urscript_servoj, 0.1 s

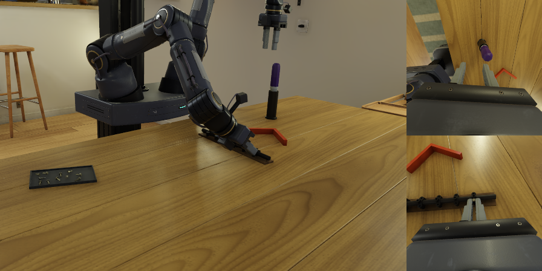R joints -10 73 -44 61 79 75 53, 644 -107 29, 15 75 -64, 98 -17 2, 6. L joints -33 1 -41 97 -20 80 -105, 372 338 283, -1 -1 -100, 98 -18 -1, 38. Torso joints 453. Base. Camera 1264 -976 397, -65 70 -30, 72 69 5
servoj([-0.1790, 1.2676, -0.7709, 1.0705, 1.3769, 1.3018, 0.9295]) # right
rq_move(241) # right
servoj([-0.5821, 0.0157, -0.7164, 1.6993, -0.3432, 1.3957, -1.8319]) # left
rq_move(166) # left
set_torso([0.453])
set_base([0.000, 0.000, 0.0000])

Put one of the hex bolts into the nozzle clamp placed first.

servoj([-0.1798, 1.2674, -0.7709, 1.0707, 1.3761, 1.3021, 0.9311]) # right
rq_move(206) # right
servoj([-0.5821, 0.0160, -0.7164, 1.6990, -0.3434, 1.3961, -1.8311]) # left
set_base([0.000, 0.000, -0.0002])
